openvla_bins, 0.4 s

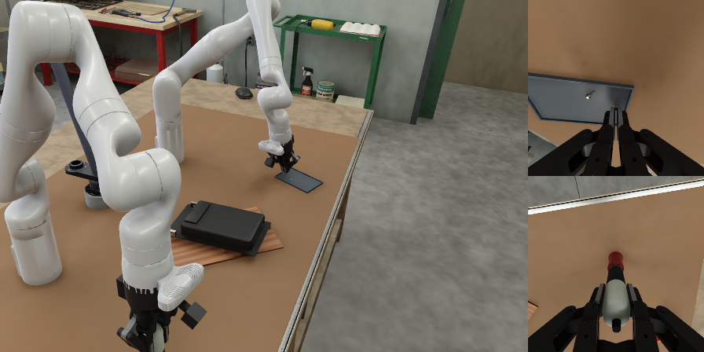R -182 270 751, -6 86 50, -46 42 -78, 30. L 76 -32 1611, 14 67 73, -84 -32 45, 2. Camera 829, 6 -86 -51

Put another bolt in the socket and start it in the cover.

130 89 105 128 128 128 62 123 105 100 117 122 146 0
